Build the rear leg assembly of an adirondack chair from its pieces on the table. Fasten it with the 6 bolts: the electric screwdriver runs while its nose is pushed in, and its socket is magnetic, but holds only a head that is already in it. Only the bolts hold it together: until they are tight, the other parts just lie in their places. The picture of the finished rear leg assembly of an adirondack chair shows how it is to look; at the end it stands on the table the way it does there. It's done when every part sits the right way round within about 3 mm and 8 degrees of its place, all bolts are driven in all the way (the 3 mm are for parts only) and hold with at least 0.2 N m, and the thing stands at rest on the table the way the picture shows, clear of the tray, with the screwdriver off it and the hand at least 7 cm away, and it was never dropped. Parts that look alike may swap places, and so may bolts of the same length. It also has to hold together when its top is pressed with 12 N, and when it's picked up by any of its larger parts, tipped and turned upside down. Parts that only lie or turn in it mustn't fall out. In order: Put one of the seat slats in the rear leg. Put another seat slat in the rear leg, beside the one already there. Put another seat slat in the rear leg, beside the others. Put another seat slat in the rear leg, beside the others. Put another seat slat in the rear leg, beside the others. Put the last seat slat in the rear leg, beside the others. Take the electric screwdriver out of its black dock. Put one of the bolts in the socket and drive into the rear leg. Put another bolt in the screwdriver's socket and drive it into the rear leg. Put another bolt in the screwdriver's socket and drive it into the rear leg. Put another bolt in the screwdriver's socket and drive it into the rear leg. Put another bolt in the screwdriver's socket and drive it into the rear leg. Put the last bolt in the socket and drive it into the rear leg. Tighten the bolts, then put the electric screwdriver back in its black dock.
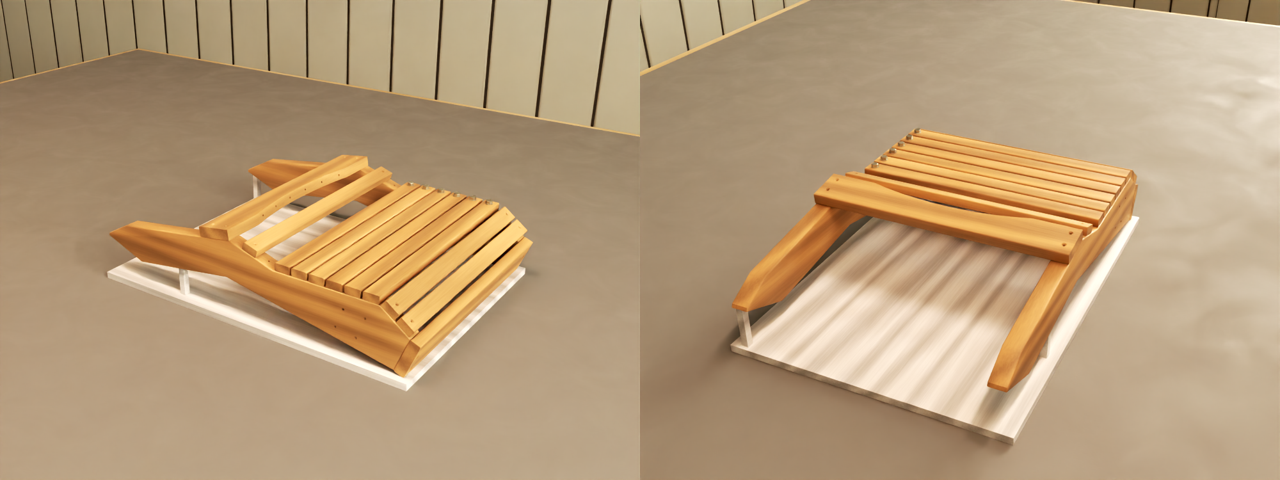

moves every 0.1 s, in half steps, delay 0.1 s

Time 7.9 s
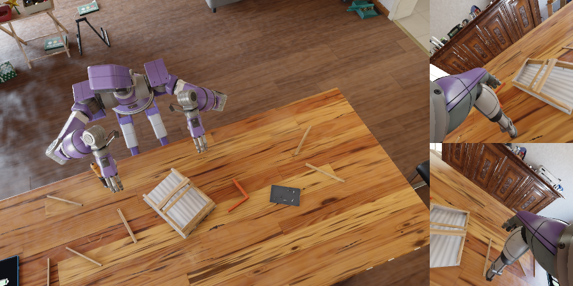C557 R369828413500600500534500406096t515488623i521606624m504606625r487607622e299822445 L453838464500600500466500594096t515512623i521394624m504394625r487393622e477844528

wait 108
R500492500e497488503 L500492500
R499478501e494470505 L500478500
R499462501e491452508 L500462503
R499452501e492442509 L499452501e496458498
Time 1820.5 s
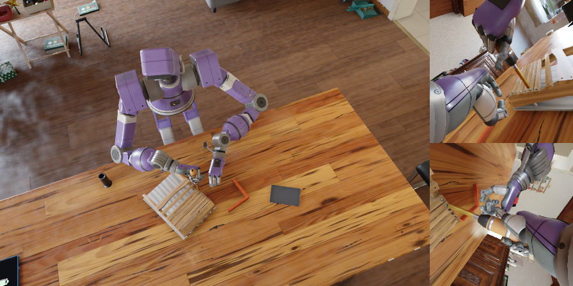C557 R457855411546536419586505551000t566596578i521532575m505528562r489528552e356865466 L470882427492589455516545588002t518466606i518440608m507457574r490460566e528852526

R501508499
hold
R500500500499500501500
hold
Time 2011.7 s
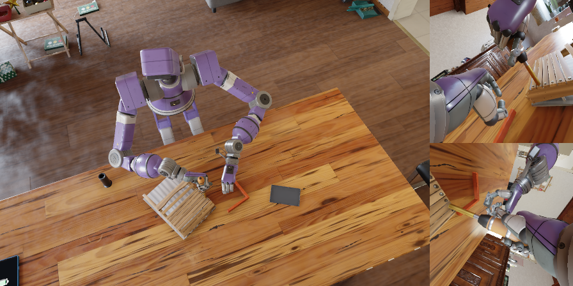C557 R466857402546536419586505551000t566596578i521532575m505528562r489527552e358856455 L486882417492589455516545588002t518466606i518440607m507457574r490460566e533846524

hold
R501502501
R501500501
R499500501
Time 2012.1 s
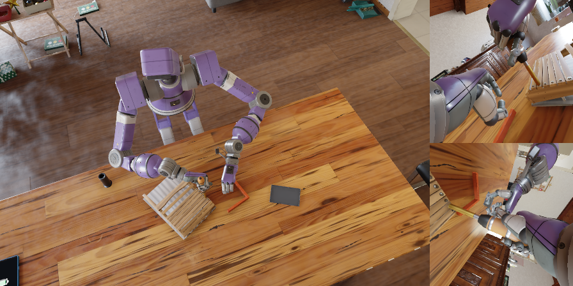C557 R466857402546536419586505551000t566596578i521532575m505528562r489527552e358856455 L485882417492589455516545588002t518466606i518440607m507457574r490460566e533846524

hold
hold
hold
hold
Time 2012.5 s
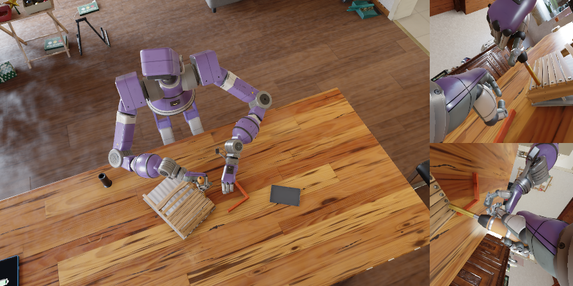C557 R465857402546536419586505551000t566596578i521532575m505528562r489527552e358856455 L485882417492589455516545588002t518466606i518440607m507457574r490460566e533846524

R501498499
hold
hold
hold
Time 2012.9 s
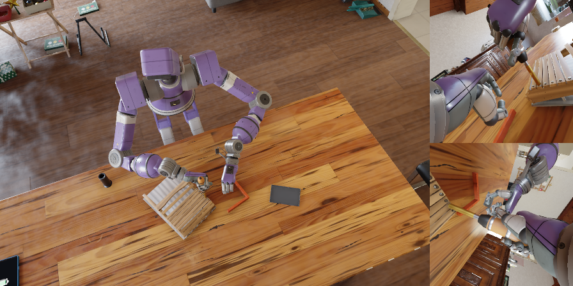C557 R466857402546536419586505551000t566596578i521532575m505528562r489527552e358856455 L486882417492589455516545588002t518466606i518440607m507457574r490460566e533846524

Re477464475
hold
R497500500
hold
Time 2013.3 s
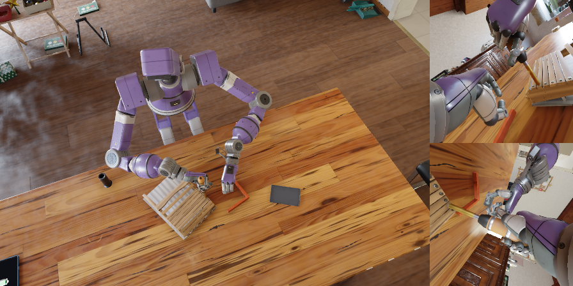C557 R466857402546535418586505550000t566596578i521532575m505528562r489527552e356852452 L486882417492589455516545588002t518466606i518440607m507457574r490460566e533846524

R500498500500500500500
R500500500
hold
hold
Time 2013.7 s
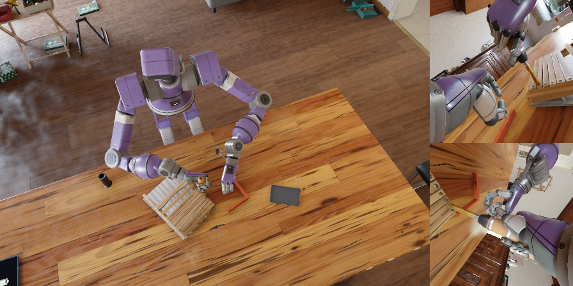C557 R466857402546535418586505551000t566596578i521532575m505528562r489527552e356852452 L486882417492589455516545588002t518466606i518440607m507457574r490460566e533846524

hold
hold
hold
hold
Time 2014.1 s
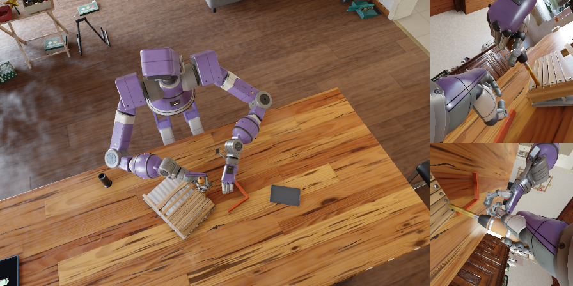C557 R466857402546535418586505551000t566596578i521532575m505528562r489527552e356852452 L486882417492589455516545588002t518466606i518440607m507457574r490460566e533846524

hold
hold
hold
hold
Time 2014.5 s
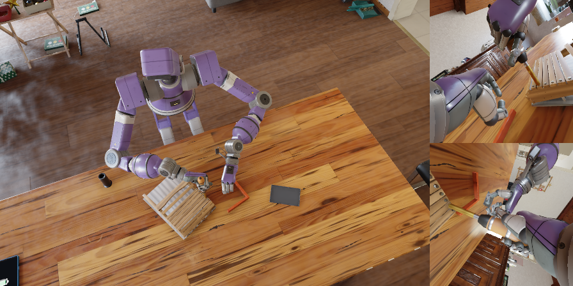C557 R466857402546535418586505551000t566596578i521532575m505528562r489527552e356852452 L486882417492589455516545588002t518466606i518440607m507457574r490460566e533846524

hold
hold
hold
hold
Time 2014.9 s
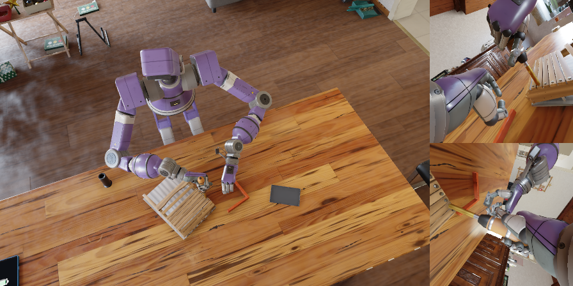C557 R466857402546535418586505551000t566596578i521532575m505528562r489527552e356852452 L486882417492589455516545588002t518466606i518440607m507457574r490460566e533846524

hold
hold
hold
hold
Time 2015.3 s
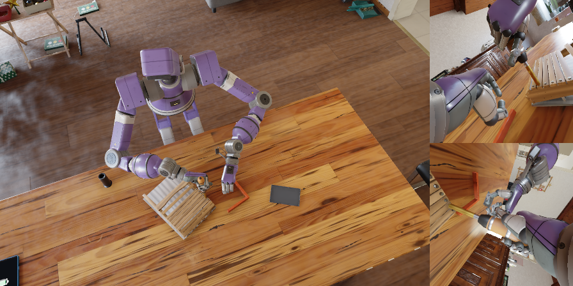C557 R466857402546535418586505551000t566596578i521532575m505528562r489527552e356852452 L486882417492589455516545588002t518466606i518440607m507457574r490460566e533846524

hold
hold
hold
hold
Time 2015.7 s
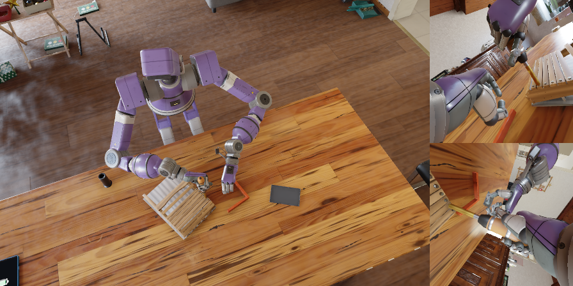C557 R466857402546535418586505551000t566596578i521532575m505528562r489527552e356852452 L486882417492589455516545588002t518466606i518440607m507457574r490460566e533846524

hold
hold
hold
hold
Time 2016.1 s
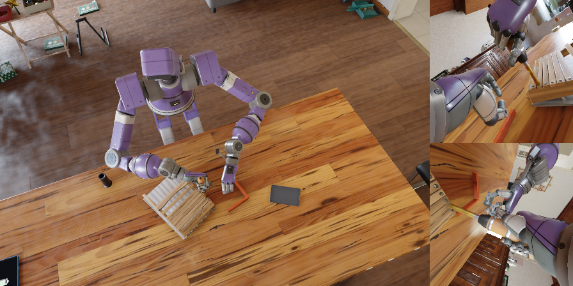C557 R466857402546535418586505551000t566596578i521532575m505528562r489527552e356852452 L486882417492589455516545588002t518466606i518440607m507457574r490460566e533846524

hold
hold
hold
hold
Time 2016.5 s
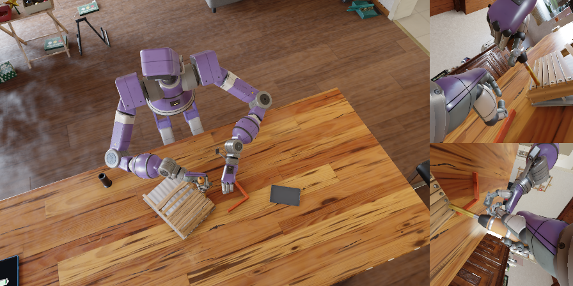C557 R466857402546535418586505551000t566596578i521532575m505528562r489527552e356852452 L486882417492589455516545588002t518466606i518440607m507457574r490460566e533846524

hold
hold
hold
hold
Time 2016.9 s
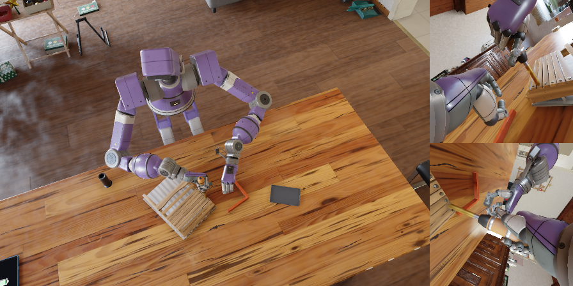C557 R466857402546535418586505551000t566596578i521532575m505528562r489527552e356852452 L486882417492589455516545588002t518466606i518440607m507457574r490460566e533846524

hold
hold
hold
hold
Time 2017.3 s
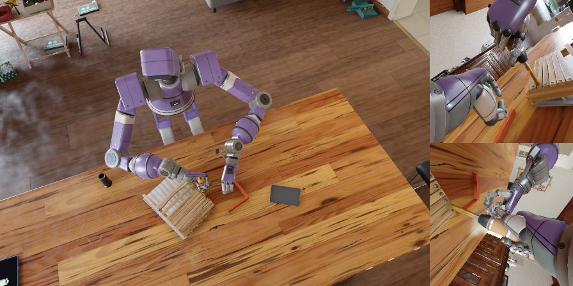C557 R466857402546535418586505551000t566596578i521532575m505528562r489527552e356852452 L486882417492589455516545588002t518466606i518440607m507457574r490460566e533846524

hold
hold
R500502500
R500506500
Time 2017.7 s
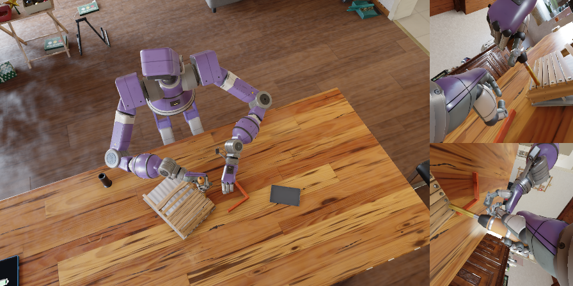C557 R466857402546535418586505551000t566596578i521532575m505528562r489527552e356852452 L486882417492589455516545588002t518466606i518440607m507457574r490460566e533846524

R500508500
R501510499501500501500
R501510499
R501510499
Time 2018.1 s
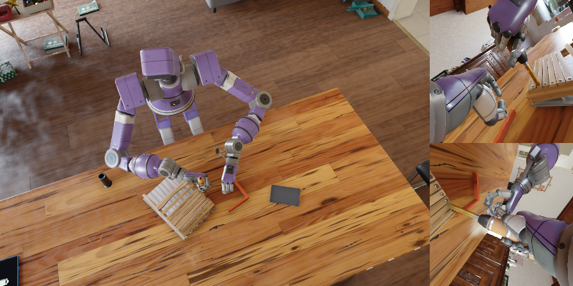C557 R466858402546536419586505551000t566596578i521532575m505528562r489527552e356852452 L485881417492589455516545588002t518466606i518440607m507457574r490460566e533846524

hold
R500508497
R500506497500500500500
R500508497
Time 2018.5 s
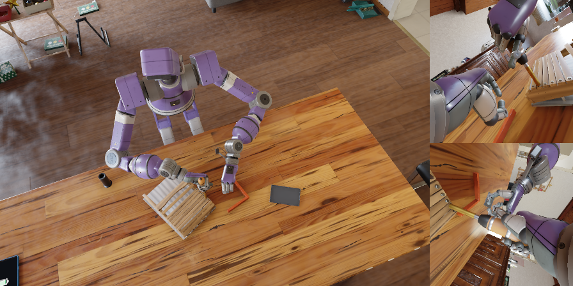C557 R466858402546536419586505551000t566595579i521532576m505529563r489528553e356852451 L485882417492589455516545588002t518466606i518440607m507457574r490460566e533846524

hold
R500510500
hold
hold
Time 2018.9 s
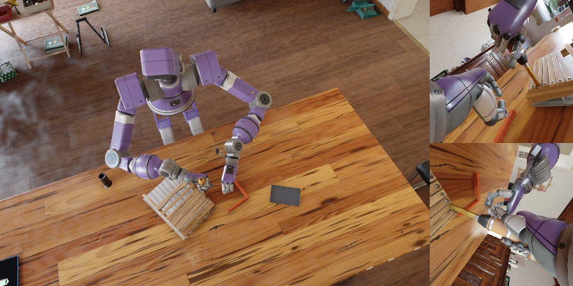C557 R466859402546537419586505551000t566596578i521532575m505528562r489527553e356852451 L485881417492589455516545588002t518466606i518440607m507457574r490460566e533846524

R499508499
hold
R499510499
hold
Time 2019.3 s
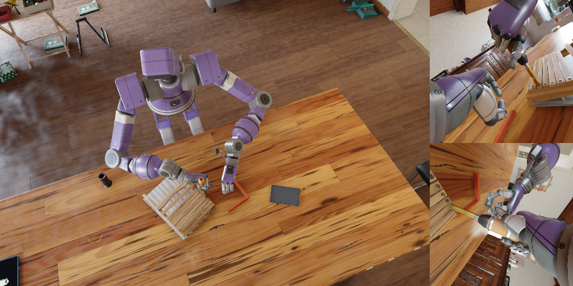C557 R466859402546537419586505551000t566596578i521532575m505528562r489527552e356852451 L485881417492589455516545588002t518466606i518440607m507457574r490460566e533846524

hold
hold
hold
hold
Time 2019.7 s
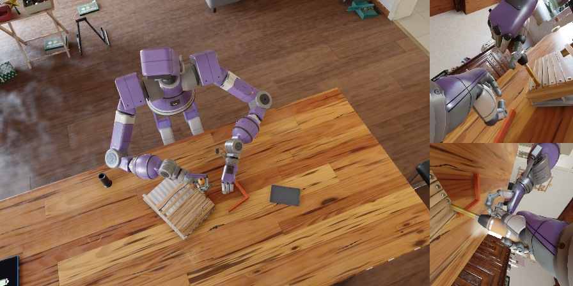C557 R466859402546537419586505551000t566596578i521532575m505528562r489527552e356852451 L485881417492589455516545588002t518466606i518440607m507457574r490460566e533846524

hold
hold
hold
Re487474485
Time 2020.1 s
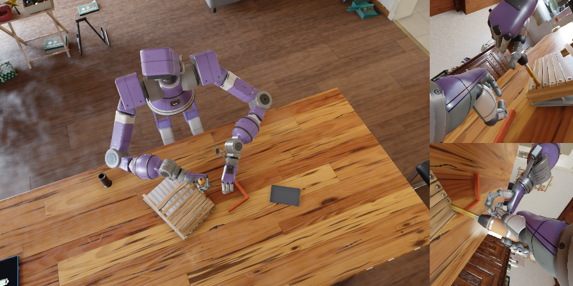C557 R466859402546537419586505551000t566596578i521532575m505528562r489527552e356852451 L485881417492589455516545588002t518466606i518440607m507457574r490460566e533846524

hold
hold
R500510500
hold
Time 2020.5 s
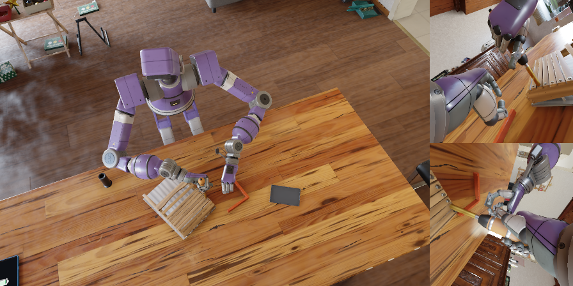C557 R466859402546537419586505551000t566596578i521532575m505528562r489527552e355848449 L485881417492589455516545588002t518466606i518440607m507457574r490460566e533846524

hold
hold
hold
hold
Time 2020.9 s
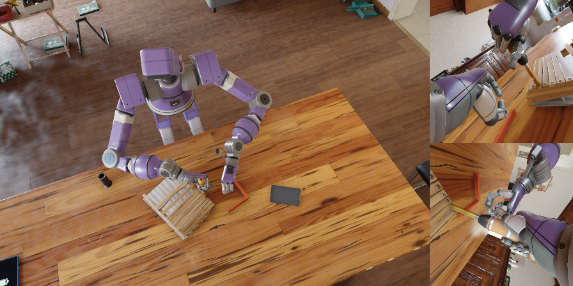C557 R466859402546537419586505551000t566596578i521532575m505528562r489527552e355848449 L485881417492589455516545588002t518466606i518440607m507457574r490460566e533846524

hold
hold
hold
hold
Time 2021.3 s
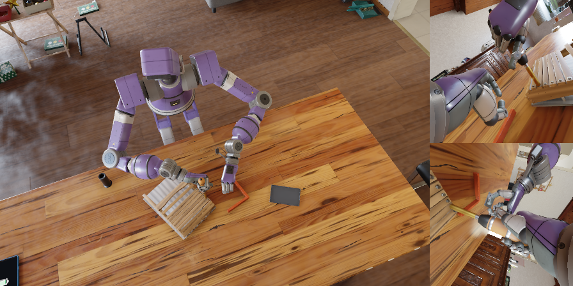C557 R466859402546537419586505551000t566596578i521532575m505528562r489527552e355848449 L485881417492589455516545588002t518466606i518440607m507457574r490460566e533846524

hold
hold
hold
hold
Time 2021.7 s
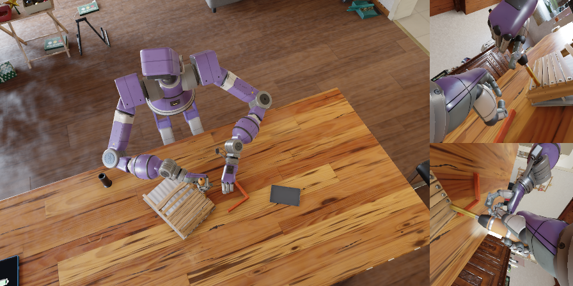C557 R466859402546537419586505551000t566596578i521532575m505528562r489527552e355848449 L485881417492589455516545588002t518466606i518440607m507457574r490460566e533846524

hold
hold
hold
hold
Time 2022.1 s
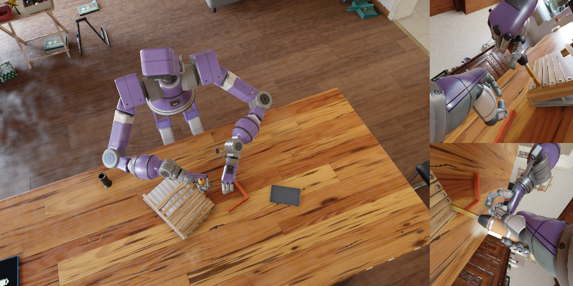C557 R466859402546537419586505551000t566596578i521532575m505528562r489527552e355848449 L485881417492589455516545588002t518466606i518440607m507457574r490460566e533846524

hold
hold
hold
hold
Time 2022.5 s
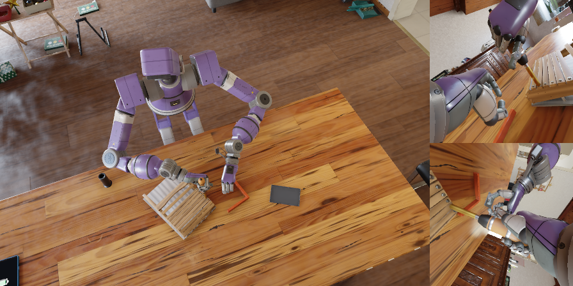C557 R466859402546537419586505551000t566596578i521532575m505528562r489527552e355848449 L485881417492589455516545588002t518466606i518440607m507457574r490460566e533846524

hold
hold
hold
hold
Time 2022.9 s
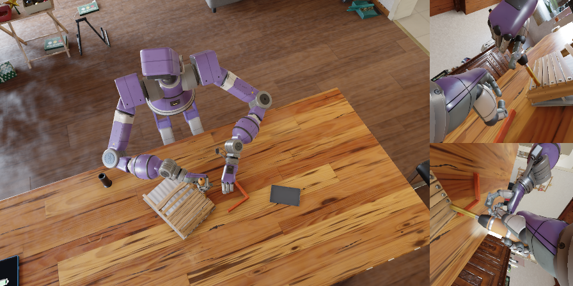C557 R466859402546537419586505551000t566596578i521532575m505528562r489527552e355848449 L485881417492589455516545588002t518466606i518440607m507457574r490460566e533846524

hold
hold
hold
hold
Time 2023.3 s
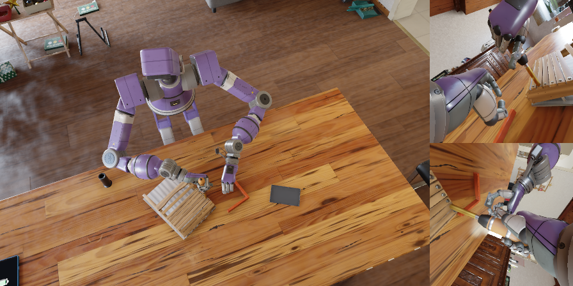C557 R466859402546537419586505551000t566596578i521532575m505528562r489527552e355848449 L485881417492589455516545588002t518466606i518440607m507457574r490460566e533846524

hold
hold
hold
hold
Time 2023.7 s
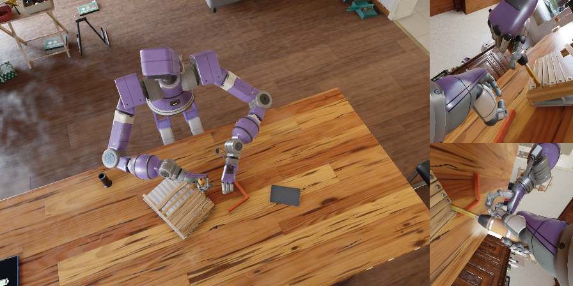C557 R466859402546537419586505551000t566596578i521532575m505528562r489527552e355848449 L485881417492589455516545588002t518466606i518440607m507457574r490460566e533846524

hold
hold
hold
hold
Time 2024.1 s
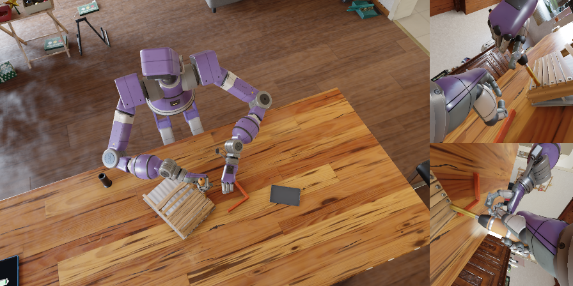C557 R466859402546537419586505551000t566596578i521532575m505528562r489527552e355848449 L485881417492589455516545588002t518466606i518440607m507457574r490460566e533846524

hold
hold
hold
hold
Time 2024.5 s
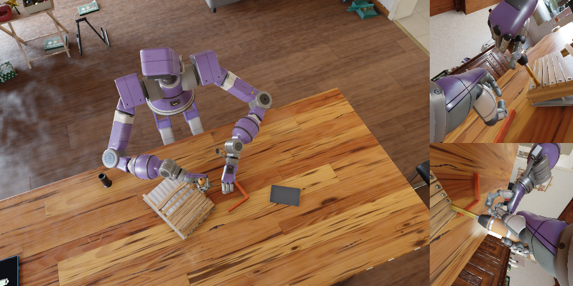C557 R466859402546537419586505551000t566596578i521532575m505528562r489527552e355848449 L485881417492589455516545588002t518466606i518440607m507457574r490460566e533846524

hold
hold
hold
hold
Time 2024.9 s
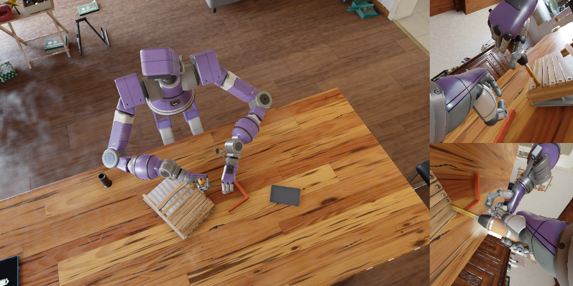C557 R466859402546537419586505551000t566596578i521532575m505528562r489527552e355848449 L485881417492589455516545588002t518466606i518440607m507457574r490460566e533846524

R500506500
R499502501
R499498501
R499496501
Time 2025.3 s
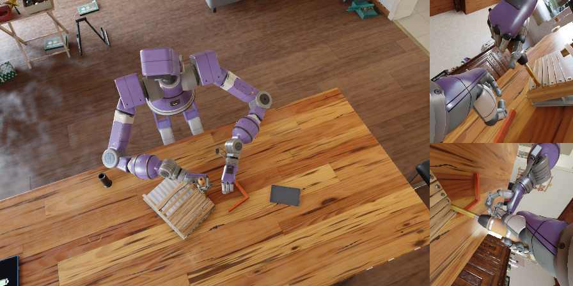C557 R466858402546537419586505551000t566596578i521532575m505528562r489527552e354848449 L485882417492589455516545588002t518466606i518440607m507457574r490460566e533846524

R499496501
R500494503
R500492503
R500490500
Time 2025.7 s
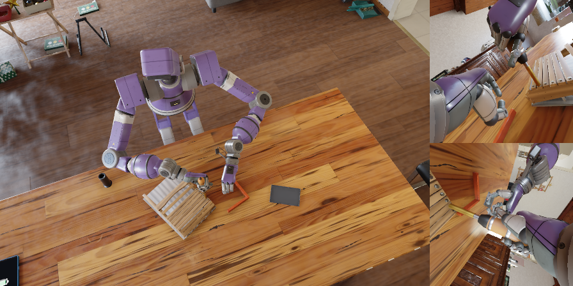C557 R466858402546536419586505551000t566596578i521532575m505528562r489527552e354848449 L486882417492589455516545588002t518466606i518440607m507457574r490460566e533846524

R500490500
L500500500
hold
hold
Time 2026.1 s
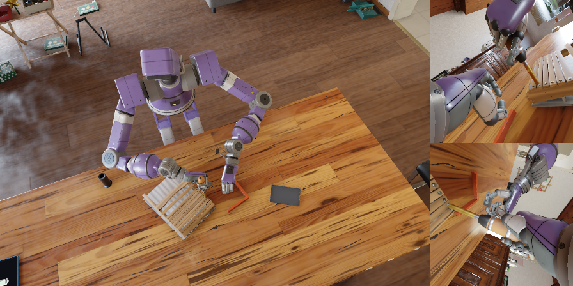C557 R466857402546536419586505551000t566596578i521532575m505528562r489527552e354848449 L486881417492589455516545588002t518466606i518440607m507457574r490460566e533845524

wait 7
R499494501
R499486501
R500478500
R500478500
